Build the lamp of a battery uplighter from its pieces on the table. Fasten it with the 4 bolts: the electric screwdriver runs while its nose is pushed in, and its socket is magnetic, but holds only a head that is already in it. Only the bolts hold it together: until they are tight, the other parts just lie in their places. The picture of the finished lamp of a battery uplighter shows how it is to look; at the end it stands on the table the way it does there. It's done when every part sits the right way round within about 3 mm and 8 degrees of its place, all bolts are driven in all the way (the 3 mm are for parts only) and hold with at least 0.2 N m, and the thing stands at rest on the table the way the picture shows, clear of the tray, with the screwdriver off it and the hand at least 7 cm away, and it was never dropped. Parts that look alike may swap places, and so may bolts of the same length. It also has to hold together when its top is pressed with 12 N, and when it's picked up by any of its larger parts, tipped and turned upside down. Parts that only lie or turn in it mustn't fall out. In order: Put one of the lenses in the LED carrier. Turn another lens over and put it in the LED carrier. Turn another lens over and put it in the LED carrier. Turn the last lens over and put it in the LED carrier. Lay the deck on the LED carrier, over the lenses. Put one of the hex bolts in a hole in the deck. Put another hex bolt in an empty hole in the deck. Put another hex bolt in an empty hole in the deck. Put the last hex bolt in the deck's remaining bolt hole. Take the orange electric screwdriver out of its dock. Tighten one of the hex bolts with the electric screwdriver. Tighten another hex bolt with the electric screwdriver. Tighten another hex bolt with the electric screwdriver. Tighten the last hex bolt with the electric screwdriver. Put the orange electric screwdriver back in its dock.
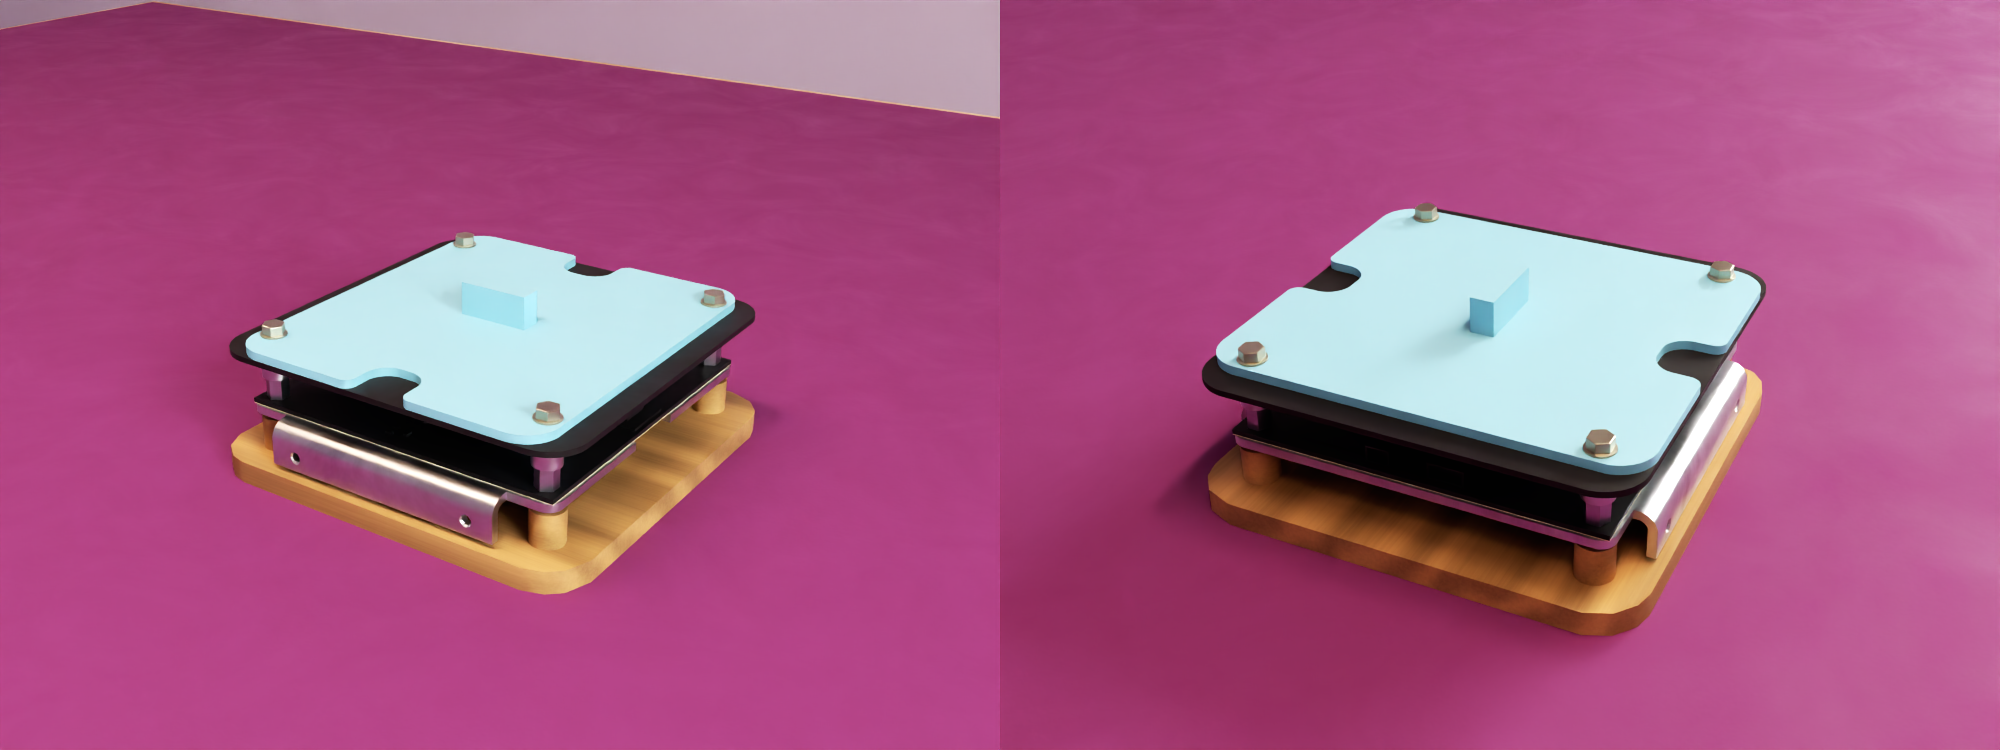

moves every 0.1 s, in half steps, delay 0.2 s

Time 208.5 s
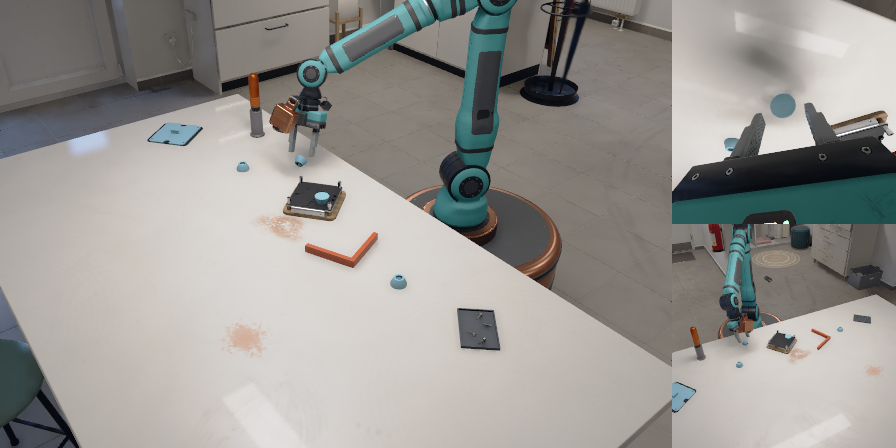C534 R477723668484591463590498456056

R501502504460500521500
R501504504460500518500
R503504503465502517500
R503502503470502515500
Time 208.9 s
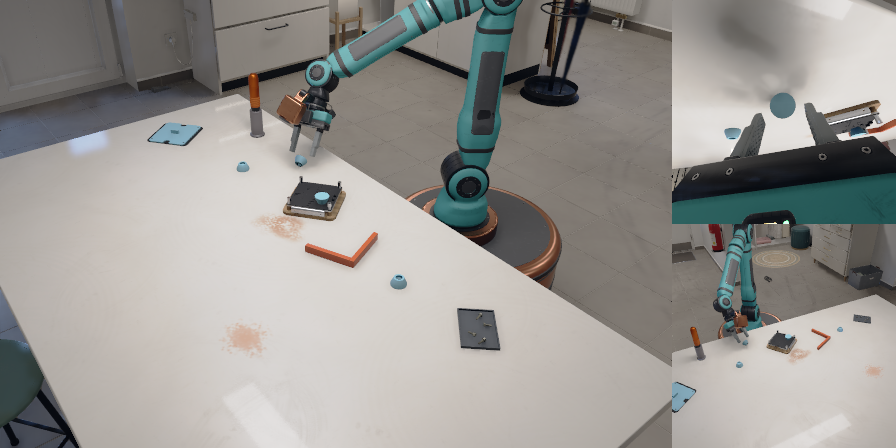C534 R477724669472575440590498456056

R504500502478500511500
R501498502488500508500
hold
R501498502498500501500
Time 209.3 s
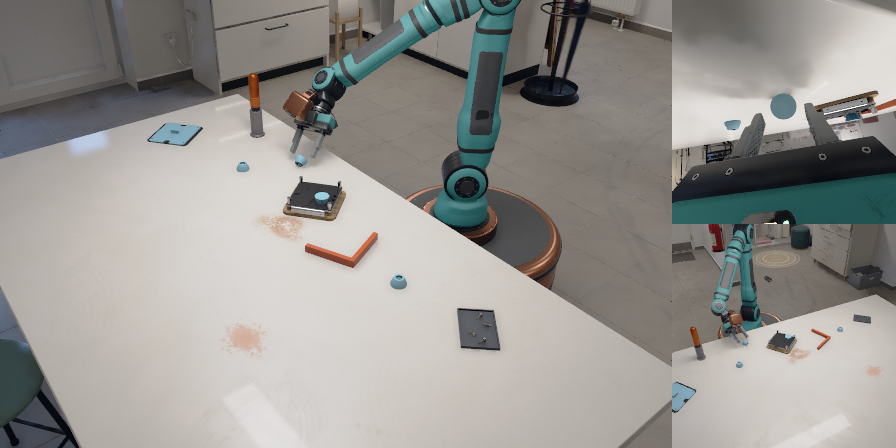C534 R478725669467563430590499456056

hold
R502498499
hold
hold
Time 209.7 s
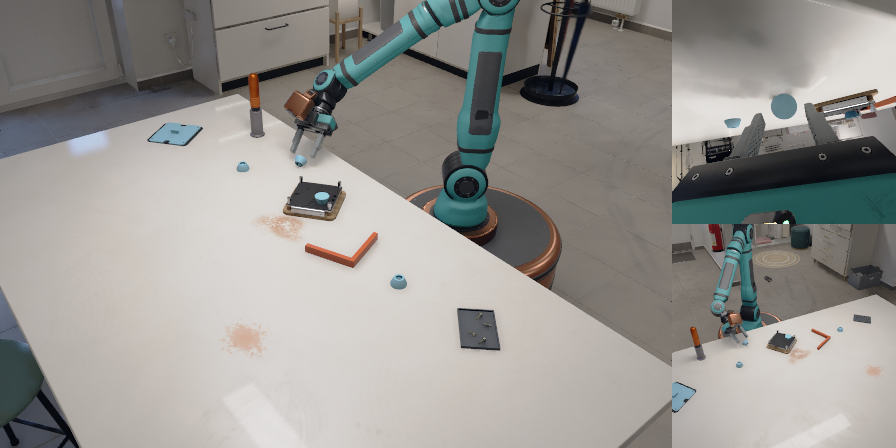C534 R477725670466562429590499456056

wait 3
R500502497
R500508494
R498514491
R498514489
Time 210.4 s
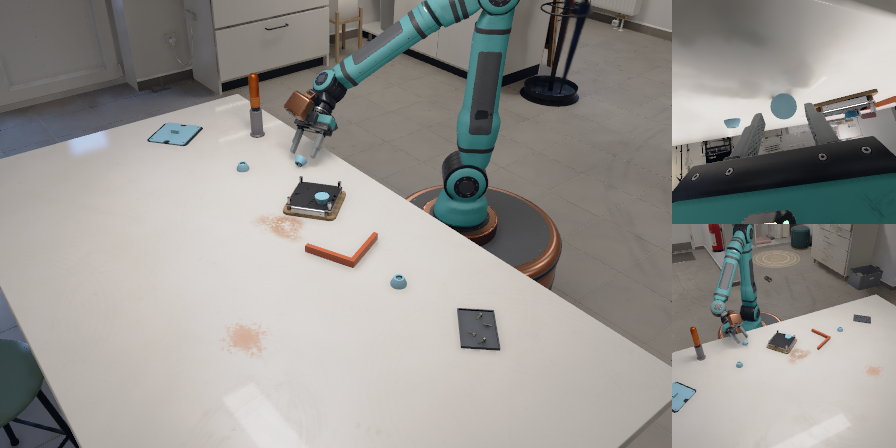C534 R477725669466562429590499456056

R497514490
R498510491
R500506494
R502502496
